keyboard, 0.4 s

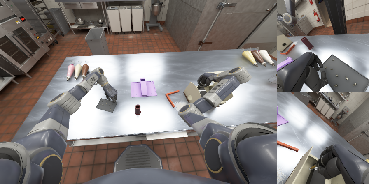R 470 522 452, 1 100 3, -8 -3 100, 26, tips 16 28 123, 24 68 125, 6 71 124, -10 43 56, -21 42 51. L -218 641 381, -8 98 -16, -83 2 56, 5, tips 17 -32 106, 18 -61 108, 6 -43 74, -10 -41 66, -21 -39 59. Base. Camera 671, 0 81 59, 100 0 0

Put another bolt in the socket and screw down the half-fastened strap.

R> f4 x15 L> x1
